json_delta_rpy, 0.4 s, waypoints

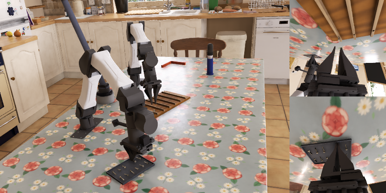R 365 -498 775, 5 -2 -100, 41 91 0, 2. L 323 -108 826, 28 -42 -86, 83 55 0, 15. Camera 767 -1321 1389, -34 86 -38, 94 34 -7

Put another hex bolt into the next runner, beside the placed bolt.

{"right": {"position": {"x": -1.2, "y": 2.7, "z": 10.6}, "rotation": {"roll": 0.6, "pitch": 0.5, "yaw": 0.4}, "grip": 0.00}, "left": {"position": {"x": -3.6, "y": -4.3, "z": -0.4}, "rotation": {"roll": -2.7, "pitch": 2.5, "yaw": -3.5}, "grip": 0.16}}
